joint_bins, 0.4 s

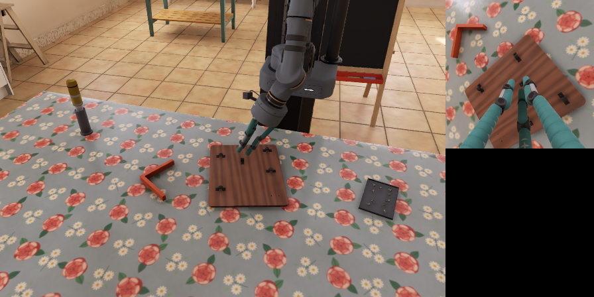R joints -21 19 23 137 -70 33 -60, 499 -61 69, 12 -42 -90, -94 -35 4, 24. Torso joints 672. Base. Camera 1396 161 766, -76 -25 -60, -31 95 -1

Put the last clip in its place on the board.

151 131 122 115 227 114 111 47 128 128 128 128
